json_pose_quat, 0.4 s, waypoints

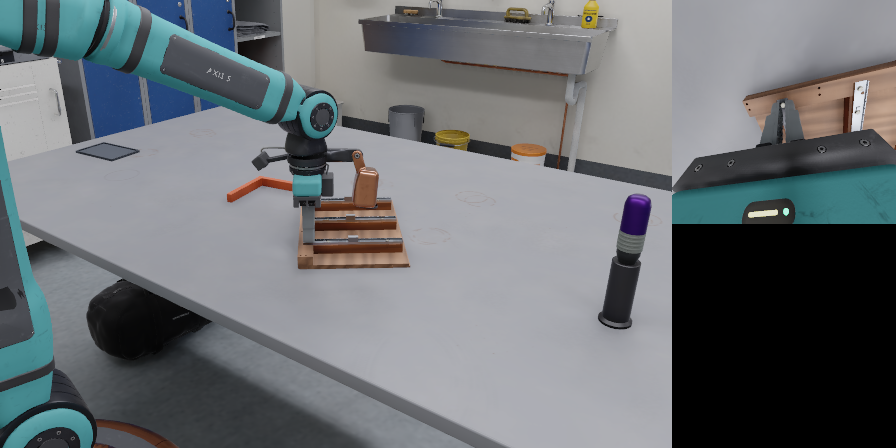R 560 47 43, -1 -1 -100, 53 85 -1, 6. Base. Camera 40 -858 526, 49 77 -41, 84 -54 -1
{"arm": {"position": [0.560, 0.047, 0.043], "rotation": [0.005, -0.278, -0.961, 0.005], "gripper": 0.006}, "base": [0.000, 0.000, 0.000]}

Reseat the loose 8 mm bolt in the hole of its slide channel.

{"arm": {"position": [0.559, 0.048, 0.041], "gripper": 0.000}}
